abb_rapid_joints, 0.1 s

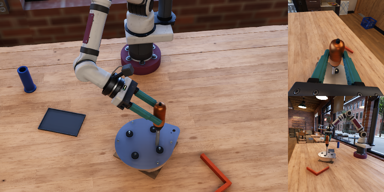R joints 28 34 101 42 84 24, 457 0 225, 37 79 -49, 91 -42 1, 35. Camera 985 -111 954, -64 8 -77, 12 99 0
MoveAbsJ [27.6,34.1,100.8,42.3,84.1,23.6], vmax, fine, tool0;
g_MoveTo 35.1;

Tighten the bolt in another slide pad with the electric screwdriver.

MoveAbsJ [27.6,34.3,100.9,42.5,84.0,23.3], vmax, fine, tool0;
g_MoveTo 25.5;
